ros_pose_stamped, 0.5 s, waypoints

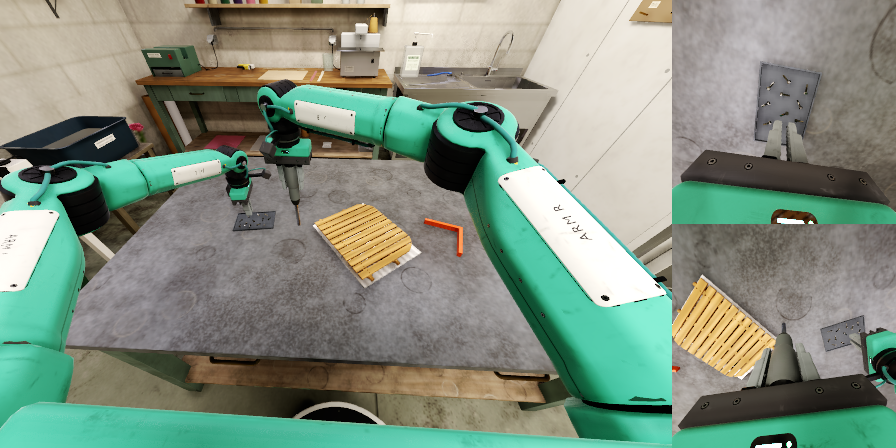R 655 151 245, 0 0 -100, 0 100 0, 34. L 751 357 59, 3 2 -100, -99 -14 -3, 8. Base. Camera 140 7 595, 72 4 -69, 5 -100 0
right_pose: {position: {x: 0.6551, y: 0.1511, z: 0.2454}, orientation: {x: 0.002, y: 1.000, z: 0.002, w: 0.002}}
right_gripper: {position: 0.0345}
left_pose: {position: {x: 0.7508, y: 0.3573, z: 0.0589}, orientation: {x: -0.756, y: 0.654, z: -0.003, w: 0.017}}
left_gripper: {position: 0.0082}
base: {forward: 0.0000, left: 0.0000, turn_left: 0.000}

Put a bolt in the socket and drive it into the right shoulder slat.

right_pose: {position: {x: 0.6545, y: 0.1511, z: 0.2461}, orientation: {x: 0.002, y: 1.000, z: 0.002, w: 0.002}}
right_gripper: {position: 0.0245}
left_pose: {position: {x: 0.7628, y: 0.3642, z: 0.0442}, orientation: {x: -0.397, y: 0.918, z: 0.007, w: 0.023}}
left_gripper: {position: 0.0091}
